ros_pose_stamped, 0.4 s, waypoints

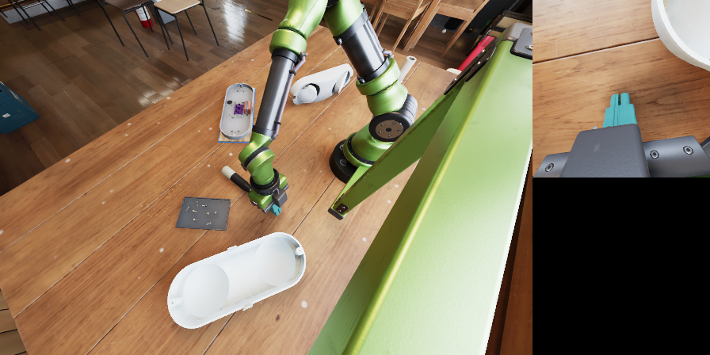R 106 307 25, -27 0 -96, 0 100 0, 2. Camera 21 451 527, 30 -36 -88, -77 -64 0
pose: {position: {x: 0.1065, y: 0.3075, z: 0.0253}, orientation: {x: -0.002, y: -0.991, z: 0.000, w: 0.137}}
gripper: {position: 0.0017}

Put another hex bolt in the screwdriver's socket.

pose: {position: {x: 0.1102, y: 0.3159, z: 0.0244}, orientation: {x: -0.003, y: -0.988, z: 0.001, w: 0.155}}
gripper: {position: 0.0000}
